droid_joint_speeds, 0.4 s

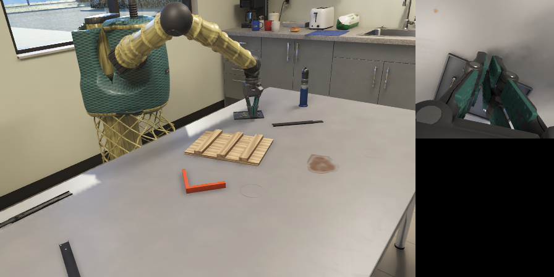R joints 121 38 44 113 102 61 133, 685 -191 796, 2 -5 -100, -94 -33 0, 6. Torso joints 526. Base. Camera 831 -1718 1374, -22 88 -42, 98 21 -6

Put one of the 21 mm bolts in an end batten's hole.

[0.28, -0.11, -0.14, 0.07, -0.17, 0.29, 0.15, 0.95, 0.000, 0.000, 0.000, 0.000]
